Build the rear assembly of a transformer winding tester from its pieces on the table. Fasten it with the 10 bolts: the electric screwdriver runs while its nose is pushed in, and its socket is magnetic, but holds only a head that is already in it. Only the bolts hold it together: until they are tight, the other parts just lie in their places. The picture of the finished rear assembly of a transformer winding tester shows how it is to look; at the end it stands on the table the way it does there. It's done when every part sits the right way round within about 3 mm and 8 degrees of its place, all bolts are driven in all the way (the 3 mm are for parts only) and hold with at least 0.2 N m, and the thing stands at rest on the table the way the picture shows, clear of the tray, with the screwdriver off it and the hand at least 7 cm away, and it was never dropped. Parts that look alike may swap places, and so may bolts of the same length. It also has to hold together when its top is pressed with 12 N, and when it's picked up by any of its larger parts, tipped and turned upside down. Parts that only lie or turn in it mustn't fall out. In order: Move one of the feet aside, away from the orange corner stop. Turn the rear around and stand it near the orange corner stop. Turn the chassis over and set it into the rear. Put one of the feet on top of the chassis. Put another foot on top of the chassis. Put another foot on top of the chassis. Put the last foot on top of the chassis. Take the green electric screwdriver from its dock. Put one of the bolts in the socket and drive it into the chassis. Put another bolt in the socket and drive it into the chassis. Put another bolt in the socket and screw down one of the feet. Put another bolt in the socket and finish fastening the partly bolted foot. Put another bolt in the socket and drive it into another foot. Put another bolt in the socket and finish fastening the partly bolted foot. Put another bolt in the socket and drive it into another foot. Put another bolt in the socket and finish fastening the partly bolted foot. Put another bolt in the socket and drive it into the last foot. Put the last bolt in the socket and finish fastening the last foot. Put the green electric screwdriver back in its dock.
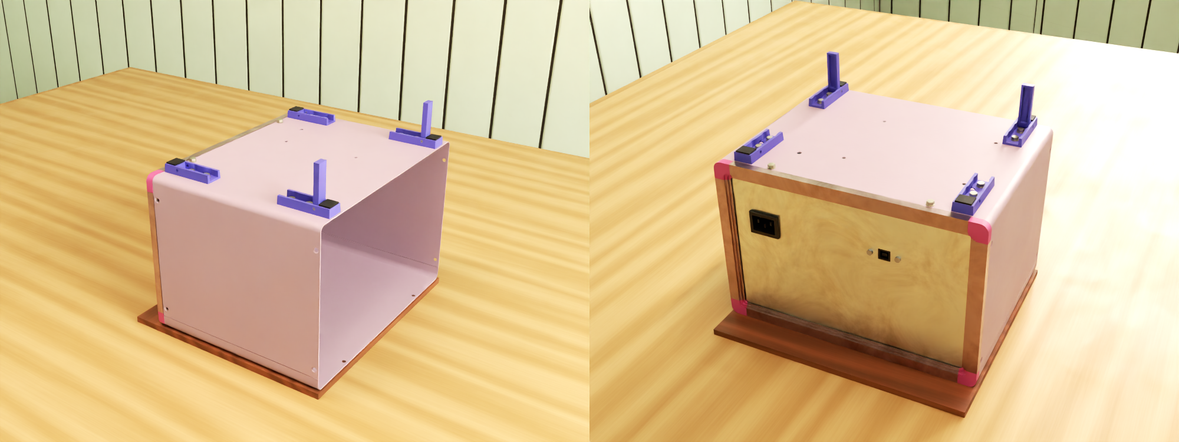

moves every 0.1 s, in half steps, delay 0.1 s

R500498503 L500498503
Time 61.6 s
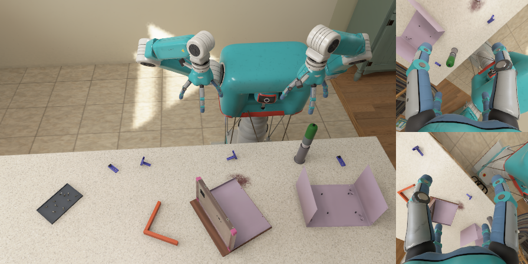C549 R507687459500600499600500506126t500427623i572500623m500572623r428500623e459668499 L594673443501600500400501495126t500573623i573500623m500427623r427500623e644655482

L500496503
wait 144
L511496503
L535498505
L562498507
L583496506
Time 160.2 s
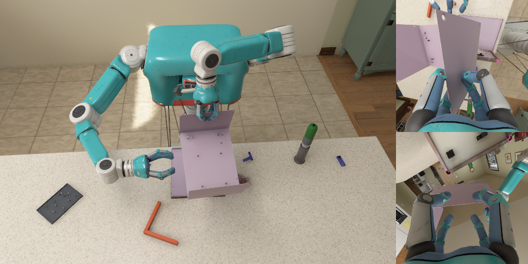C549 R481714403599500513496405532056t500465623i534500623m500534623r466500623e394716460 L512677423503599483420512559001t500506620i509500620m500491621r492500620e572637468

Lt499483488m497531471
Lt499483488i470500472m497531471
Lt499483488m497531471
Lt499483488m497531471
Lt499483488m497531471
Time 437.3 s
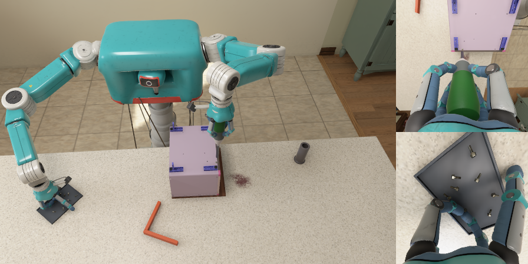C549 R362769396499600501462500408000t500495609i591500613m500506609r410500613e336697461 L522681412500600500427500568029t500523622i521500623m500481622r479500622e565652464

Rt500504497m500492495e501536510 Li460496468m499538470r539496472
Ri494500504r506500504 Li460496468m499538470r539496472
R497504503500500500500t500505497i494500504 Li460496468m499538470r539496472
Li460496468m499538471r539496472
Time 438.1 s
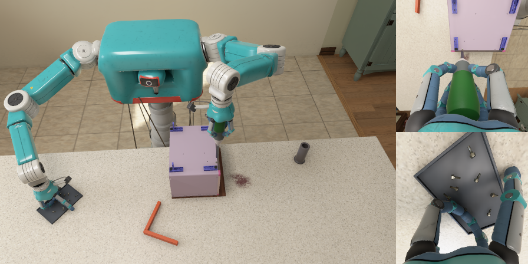C549 R363769396499600500462500408000t500495610i588500615m500506610r412500615e336701462 L522681412500600500427500568029t500523622i521500623m500481622r479500622e565652464

Li460496468m499538471r539496472
Li460496468m499538471r539496472
Lt500475486i460496468m499538470r539496472
Li460496468m499538470r539496472
Li460496468m499538471r539496472
Li460496468m499538471r539496472
Li460496468m499538470r539496472
Li460496468m499538470r539496472
R499502504 L497492503i460496468m499538471r539496472
R501480504500498494500 L483476505496504507500i460496468m499538471r539496472e498484507
R506454506500494486500 L462460509493510515500i460496468m499538471r539496472e497474511
R522432509500488475500i494500503r506500503 L437462522488516522500i460496468m499538470r539496472
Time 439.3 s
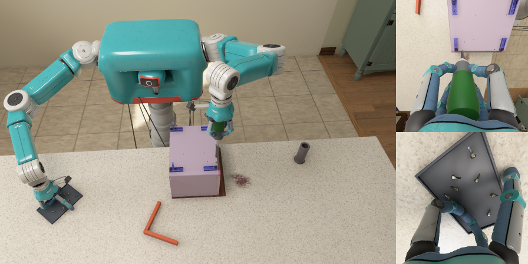C549 R363767396501600501462501407000t500495610i586500616m500506610r414500616e335700462 L521680412498600499428500569029t500523622i521500623m500481622r479500622e565650464

R545426515501484466500i494500503r506500503 L420480530487520527500i460496468m499538470r539496472
R568434515498482463500i494500503r506500503 L409500535487518527500i460496468m499538470r539496472
R580444514498484463500r505500503 L403518538487516524500i460496468m499538471r539496472
R589458517498486466500i496500502 L405532537488514522500i460496468m499538471r539496472
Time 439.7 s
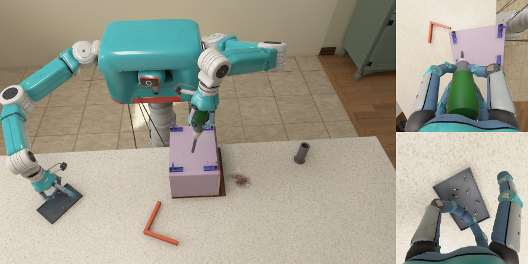C549 R372753398523597501473507404000t500495610i579500620m500506610r421500620e332697465 L504676417480598491438494578029t500523622i521500623m500481622r479500622e566650465

R592468520496486467500 L412540530487514521500i460496468m499538470r539496472
R594476520495486469500 L416546526487514521500i460496468m499538470r539496472
R594482520495488469500e510522496 L416550523487512521500i460496468m499538470r539496472
R593486518495488469500 L416558511486512520500i460496468m499538471r539496472
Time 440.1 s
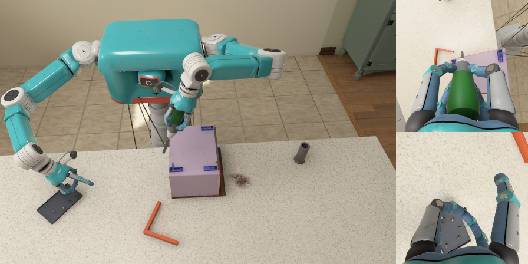C549 R393746402545589503486510401000t500495610i576500622m500506610r424500622e333700464 L484685423464592485447493585029t500523622i521500623m500481622r479500622e565655462

R590486516493488467500 L419568500484512518500i460496468m499538471r539496472
R587484513493488467500 L427570493486512520500i460496468m499538470r539496472
R583484511492490469500 L435568490487512518500i460496468m499538470r539496472
R573486512491490470500 L449556485487510515500i460496468m499538470r539496472
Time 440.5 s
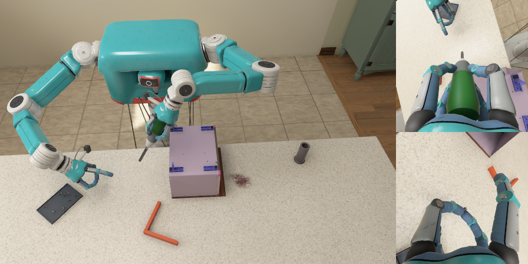C549 R413743405565576504497508400000t500495610i575500622m500506610r424500622e337707463 L466700423450584479456496590029t500523622i521500623m500481622r479500622e561665456

R561490514491492470500 L459542481487508513500i460496468m499538470r539496472
R545492512492494474500 L471518478i460496468m499538470r539496472
R531494509493494482500 L478500480i460496468m499538470r539496472
R514494506496496490500 L486492488i460496468m499538470r539496472
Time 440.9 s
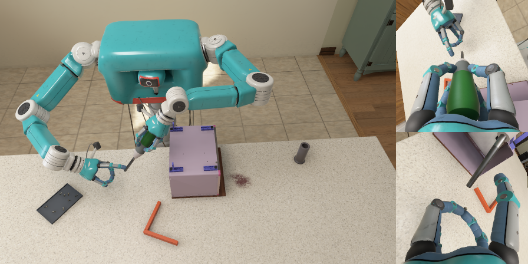C549 R427741407579561504504501400000t500495610i575500622m500506610r424500622e341715463 L457709419442578476461499592029t500523622i521500623m500481622r479500622e556674453

Li460496468m499538470r539496472
L501494501499500501500i460496468m499538470r539496472
Li460496468m499538470r539496472
L501496501i460496468m499538470r539496472
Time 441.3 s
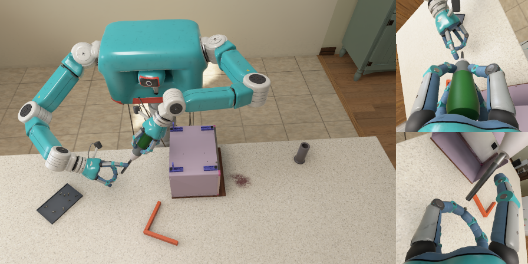C549 R429740408581558505506499400000t500495610i575500622m500506610r424500622e342716463 L455709417442578476461499592029t500523622i521500623m500481622r479500622e554674452

Li460496468m499538470r539496472
Li460496468m499538470r539496472
Li460496468m499538470r539496472
Li460496468m499538470r539496472
Li460496468m499538470r539496472
Li460496468m499538470r539496472
Li460496468m499538470r539496472
Li460496468m499538470r539496472
Li460496468m499538470r539496472
Li460496468m499538470r539496472
Li460496468m499538470r539496472
Li460496468m499538470r539496472
Li460496468m499538470r539496472
Li460496468m499538470r539496472
Li460496468m499538470r539496471
Li460496468m499538470r539496471
Li460496468m499538470r539496472
Li460496468m499538470r539496472
Li460496468m499538470r539496471
Li460496468m499538470r539496471
Li460496468m499538470r539496471
Li460496468m499538470r539496471
Li460496468m499538470r539496471
Li460496468m499538470r539496471
Li460496468m499538470r539496471
Li460496468m499538470r539496471
Li460496468m499538470r539496471
Li460496468m499538470r539496471
Li460496468m499538470r539496471
Li460496468m499538471r539496472
Li460496468m499538471r539496472
Li460496468m499538470r539496471
Li460496468m499538470r539496471
Li460496468m499538470r539496471
R503498503503498500500 Li460496468m499538470r539496471
R508500500507492502500 Li460496468m499538470r539496471
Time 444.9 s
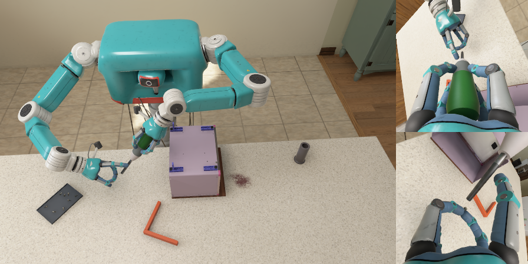C549 R429740408581558505506500400000t500495610i575500622m500506610r424500622e342716463 L455709417442577476461499592029t500523622i521500623m500481622r479500622e554674452

R514500500510486504500 Li460496468m499538470r539496471
R516500499511484506500 Li460496468m499538470r539496471
R514500500510486504500m500492494 Li460496468m499538471r539496472
R510496502506492503500 Li460496468m499538471r539496472
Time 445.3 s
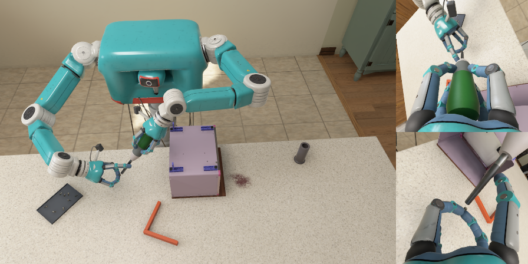C549 R431741408579560517516507402000t500495610i575500622m500506610r424500622e347715459 L455709417442577476461499592029t500523622i521500623m500481622r479500622e554674452

R507492504 Li460496468m499538470r539496471
R504490504 Li460496468m499538470r539496471
R503492506500500500500 Li460496468m499538470r539496471
Li460496468m499538470r539496471
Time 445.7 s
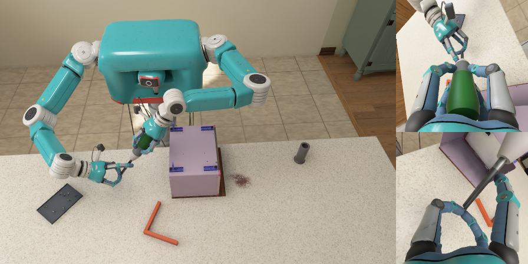C549 R433741408578560520518509402000t500495610i575500622m500506610r424500622e350715457 L455709417442577476461499592029t500523622i521500623m500481622r479500622e554674452

R500494506 Li460496468m499538471r539496472
R498492507 Li460496468m499538471r539496472
Li460496468m499538471r539496472
R500496506 Li460496468m499538470r539496471
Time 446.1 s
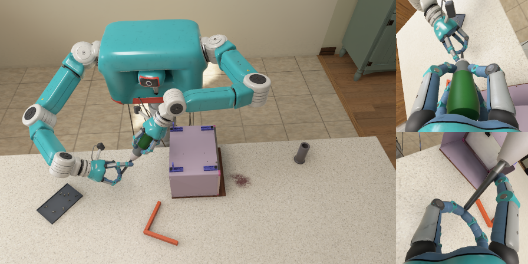C549 R433740409578560520518509402000t500495610i575500622m500506610r424500622e349714457 L455709417442577476461499592029t500523622i521500623m500481622r478500622e554674452

Li460496468m499538470r539496471
R503498506 Li460496468m499538470r539496471
R503496506 Li460496468m499538470r539496471
R503494503 Li460496468m499538470r539496471
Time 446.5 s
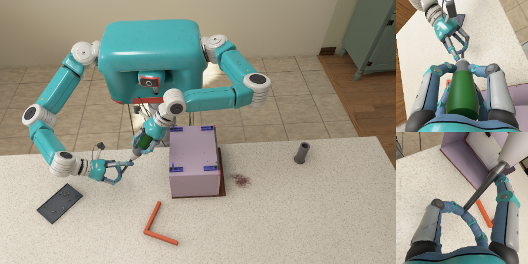C549 R433740410578560520518509402000t500495610i575500622m500506610r424500622e349715458 L455709417441577476461499592029t500523622i521500623m500481622r479500622e554674452

R503490500 Li460496468m499538470r539496471
R504490499 Li460496468m499538471r539495472
R503492500503496500500 Li460496468m499538471r539495471
R503494500510486504500 Li460496468m499538471r539495471
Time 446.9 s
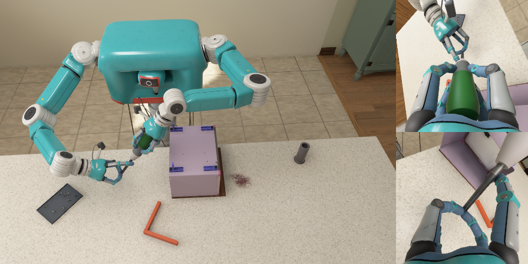C549 R433739409577560520518510402000t500495610i575500622m500506610r424500622e349714457 L455709417442577476461499592029t500523622i521500623m500481622r479500622e555674452

R504496501513482504500 Li460496469m499538471r539495472
R504496501500500500500e500494497 Li460496469m499538471r539495472
R503496506486518494500 Li460496468m499538471r539495471
R498496507479528493500 Li460496468m499538471r539495471
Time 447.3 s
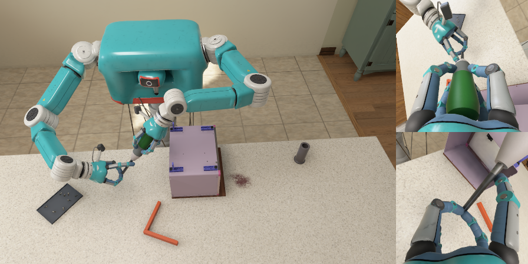C549 R434739409576560525522512403000t500495610i575500622m500506610r424500622e352713455 L455709417442577476461499592029t500523622i521500623m500481622r479500622e555674452

R499496504482526493500 Li460496468m499538471r539495471
R499498501489514494500m500491493 L499498501i460496468m499538471r539495472
Li460496468m499538471r539495471
R499498501 Li460496468m499538471r539495471
